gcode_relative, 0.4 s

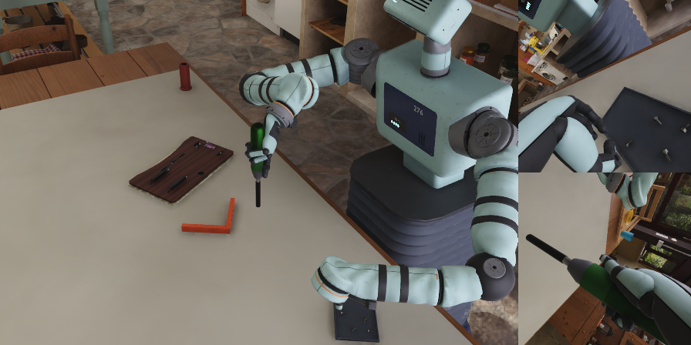R 565 -48 319, 80 -37 -48, 33 93 -18, 0, tips 57 79 66, 17 29 70, 4 21 57. L 448 216 40, 0 0 -100, 71 71 -1, 5, tips 14 -27 90, 15 -52 91, 5 -36 62. Base. Camera 1006 832 1003, -39 -70 -59, -87 49 0

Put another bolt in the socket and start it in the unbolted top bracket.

T2 G91 G1 X-1.9 Y3.4 Z-11.8 A-0.2 B-0.1 C3.1 S4.8
